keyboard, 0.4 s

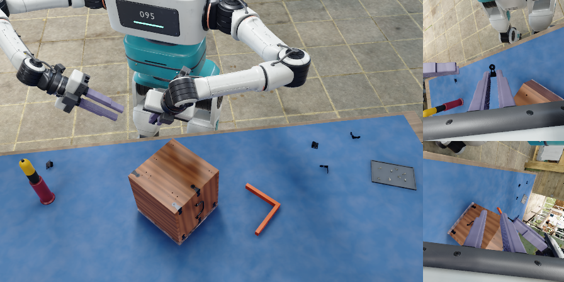R -289 834 789, 79 61 0, 61 -79 8, 30. L -163 826 752, -38 83 41, 91 41 3, 14. Base. Camera 1091, 0 78 63, 100 -1 0

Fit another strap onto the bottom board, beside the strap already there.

R> a84 f37 s5 k22 q23 j15 z60 L> d55 r20 s49 k2 q14 l12 x5
